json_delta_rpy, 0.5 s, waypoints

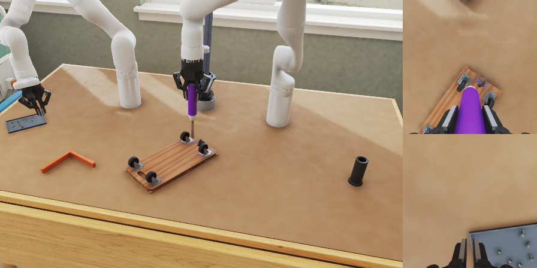R 306 -615 74, -3 9 -100, 52 -85 -10, 8. L 294 18 218, 0 -1 -100, -1 100 -1, 36. Camera 1430 303 868, -80 -18 -57, -22 98 0

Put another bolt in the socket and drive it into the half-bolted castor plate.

{"right": {"position": {"x": -17.1, "y": -63.9, "z": -24.6}, "rotation": {"roll": -5.4, "pitch": -1.7, "yaw": -9.0}, "grip": 0.11}, "left": {"position": {"x": 0.0, "y": -0.1, "z": 1.0}, "grip": 0.31}}
